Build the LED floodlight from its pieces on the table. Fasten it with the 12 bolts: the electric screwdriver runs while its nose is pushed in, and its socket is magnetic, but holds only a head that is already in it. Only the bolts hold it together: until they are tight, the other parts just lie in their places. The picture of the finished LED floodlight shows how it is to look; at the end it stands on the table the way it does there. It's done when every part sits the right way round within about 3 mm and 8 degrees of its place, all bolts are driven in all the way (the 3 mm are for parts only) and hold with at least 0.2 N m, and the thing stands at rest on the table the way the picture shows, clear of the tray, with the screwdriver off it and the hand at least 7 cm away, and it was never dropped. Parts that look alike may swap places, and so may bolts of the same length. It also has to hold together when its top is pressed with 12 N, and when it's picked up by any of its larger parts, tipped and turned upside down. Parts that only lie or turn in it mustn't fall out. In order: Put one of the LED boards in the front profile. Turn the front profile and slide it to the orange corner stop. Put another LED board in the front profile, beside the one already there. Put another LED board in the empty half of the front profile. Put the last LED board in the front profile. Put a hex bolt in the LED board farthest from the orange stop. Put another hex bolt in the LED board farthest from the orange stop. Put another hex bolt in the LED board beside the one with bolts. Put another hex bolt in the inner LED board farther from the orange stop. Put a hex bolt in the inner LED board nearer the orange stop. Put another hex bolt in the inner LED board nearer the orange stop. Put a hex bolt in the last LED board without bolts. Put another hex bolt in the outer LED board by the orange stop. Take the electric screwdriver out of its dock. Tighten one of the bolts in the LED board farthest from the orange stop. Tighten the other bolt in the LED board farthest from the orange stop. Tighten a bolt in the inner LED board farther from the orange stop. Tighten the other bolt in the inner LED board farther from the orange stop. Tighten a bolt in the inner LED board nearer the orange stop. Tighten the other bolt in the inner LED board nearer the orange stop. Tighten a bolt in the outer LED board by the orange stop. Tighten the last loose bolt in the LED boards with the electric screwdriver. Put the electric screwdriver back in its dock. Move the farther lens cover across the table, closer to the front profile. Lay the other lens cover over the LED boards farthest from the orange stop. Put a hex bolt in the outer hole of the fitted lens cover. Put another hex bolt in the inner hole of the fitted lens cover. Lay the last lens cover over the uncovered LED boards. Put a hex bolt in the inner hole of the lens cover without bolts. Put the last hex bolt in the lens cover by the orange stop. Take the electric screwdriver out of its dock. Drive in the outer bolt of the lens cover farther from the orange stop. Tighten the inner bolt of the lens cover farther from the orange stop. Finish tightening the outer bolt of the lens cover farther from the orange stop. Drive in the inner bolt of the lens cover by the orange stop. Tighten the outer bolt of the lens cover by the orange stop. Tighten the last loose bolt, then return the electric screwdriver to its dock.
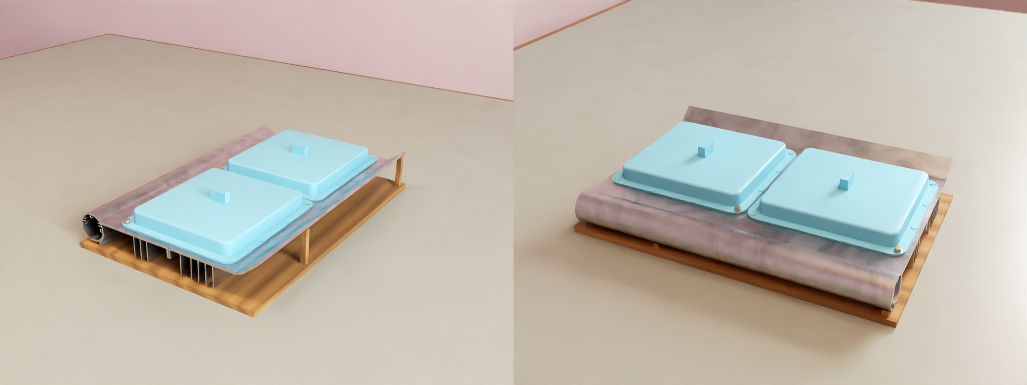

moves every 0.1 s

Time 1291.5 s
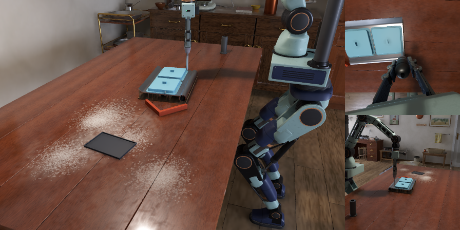C529 R519593594501600502507498600036e588479563

R500503500
R500503500
R500503500
R500503500
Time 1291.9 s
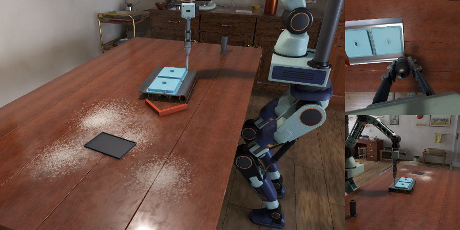C529 R519593594501600502507498600036e588479563

hold
hold
hold
hold
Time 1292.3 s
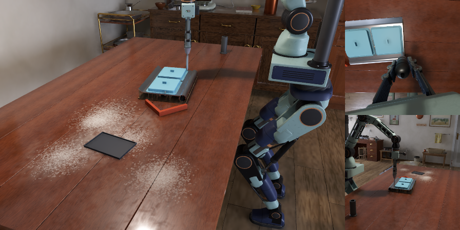C529 R519593594501600502507498600036e588479563

R500503500
hold
R500503500
hold
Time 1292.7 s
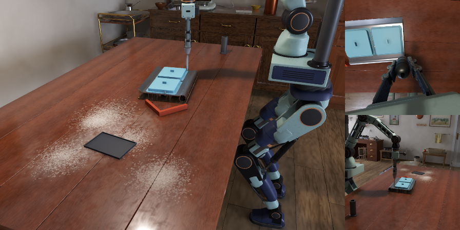C529 R519593594501600502507498600036e587479563

hold
hold
Re501500504
hold
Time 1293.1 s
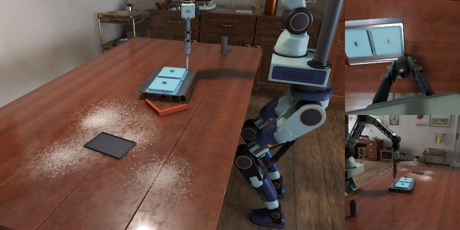C529 R519594594502600502507498600036e588479563

hold
hold
hold
hold
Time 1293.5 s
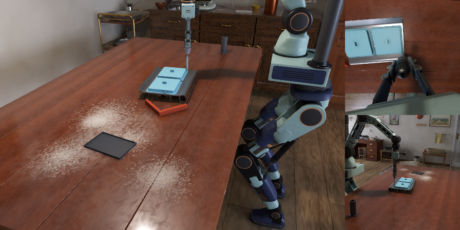C529 R519594594501600502507498600036e588479564

hold
hold
R500497500
R501491501
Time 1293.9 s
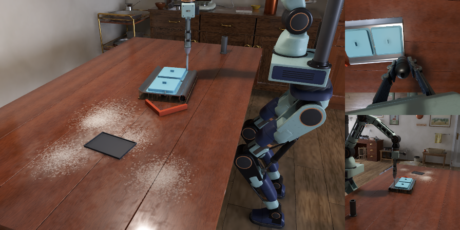C529 R519593594501600502507498600036e588479564

R501485501
R500480500
R498478497
R495478493
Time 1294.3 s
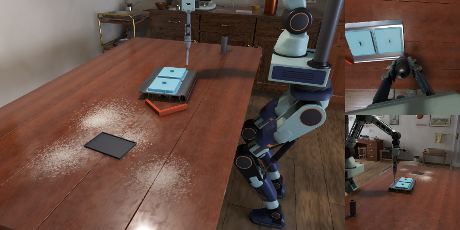C529 R519586594501600502507498600036e591478563

R488480481
R479482469
R475488461499500500500
R474496458
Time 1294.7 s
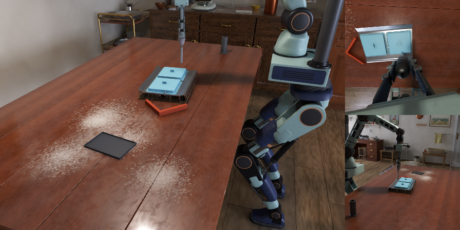C529 R509579580502600501507498600036e589479560

R475504459
R477510461499500500500
R482515470
R488517481
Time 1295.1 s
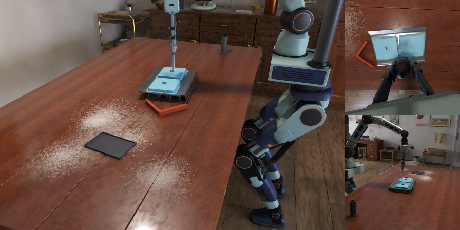C529 R500584566502600501507499600036e581483556

R495515492
R499511497
R500506499
hold
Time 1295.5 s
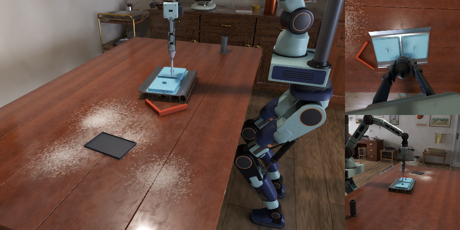C529 R499588564502600500507500600036e578485555

hold
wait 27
R502501499
R505504497501500500500
R505506496502499500500
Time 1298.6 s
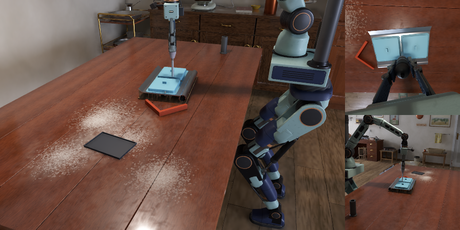C529 R500589564502600501507499600036e579484555

R502506497
R500504499
hold
R500499500
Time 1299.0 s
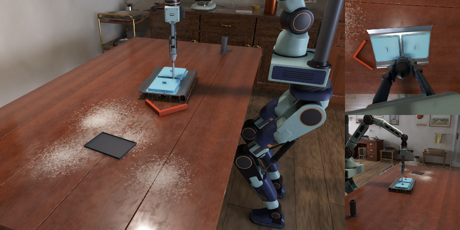C529 R500591563502600502506498600036e578485554

hold
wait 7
R499499499501500500500
hold
hold
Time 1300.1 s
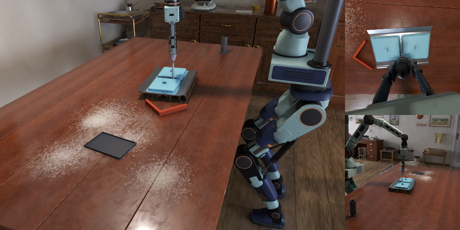C529 R500591563502600503506497600036e578485554

hold
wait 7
R500500500
R500501500
R500502500
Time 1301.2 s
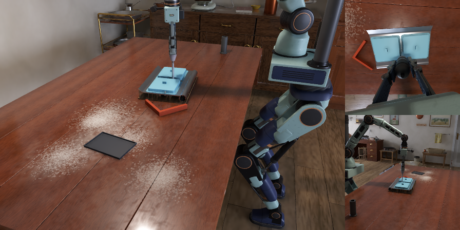C529 R500592563502600503506497600036e578485554

hold
R500501500
hold
R500500500
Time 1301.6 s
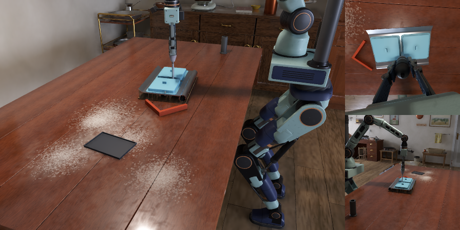C529 R500593563502600503506497600036e577485554

hold
R500501500
hold
hold
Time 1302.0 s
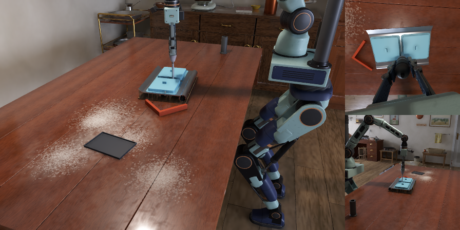C529 R500593563502600503506497600036e577485554

hold
hold
hold
hold
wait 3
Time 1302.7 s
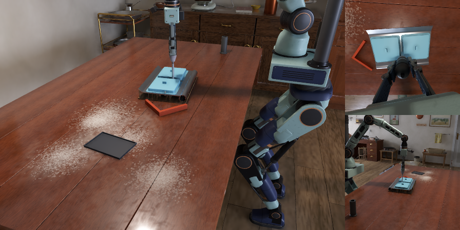C529 R500593563502600503506497600036e577485554

hold
hold
hold
hold
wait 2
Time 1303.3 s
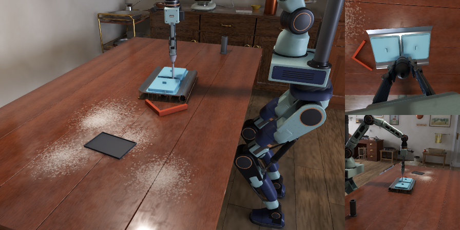C529 R500593563502600503506497600036e577485554

hold
hold
hold
hold
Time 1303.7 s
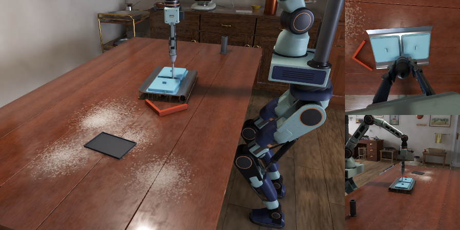C529 R500593563502600503506497600036e577485554

hold
hold
hold
hold
